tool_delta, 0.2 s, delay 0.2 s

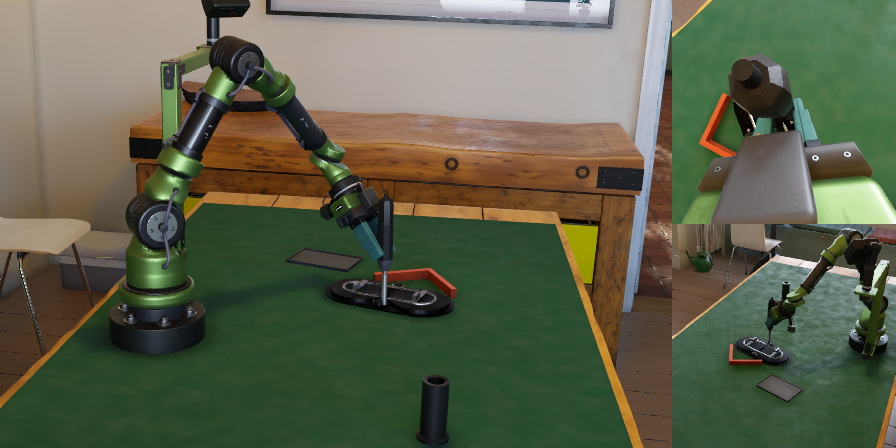R 105 570 1743, 51 76 -40, -63 1 -78, 28. Camera 1449, 1 29 96, 100 -3 0

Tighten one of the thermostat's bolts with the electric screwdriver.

R497501505499499500472
